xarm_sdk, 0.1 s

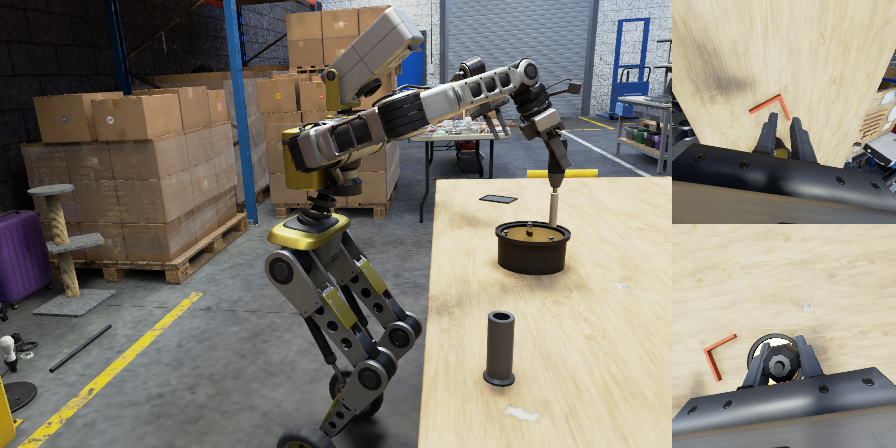R 594 -65 261, 44 16 -88, 34 -94 0, 34. L 408 299 274, 43 0 -90, 90 0 43, 19. Base. Camera 649 -1258 467, -44 85 -28, 89 45 -6
right.set_servo_cartesian([593.9, -65.1, 260.9, -180.0, -28.0, 19.7])
right.set_gripper_position(260)
left.set_servo_cartesian([407.7, 299.3, 274.0, 154.7, 0.1, 90.1])
left.set_gripper_position(145)
base.move(0.0, 0.0, 0.0)

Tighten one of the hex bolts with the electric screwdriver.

right.set_servo_cartesian([592.9, -63.7, 247.5, -179.9, -28.0, 20.3])
right.set_gripper_position(183)
left.set_servo_cartesian([407.4, 299.3, 274.1, 154.7, 0.1, 90.1])
base.move(0.0, -0.1, 0.0)
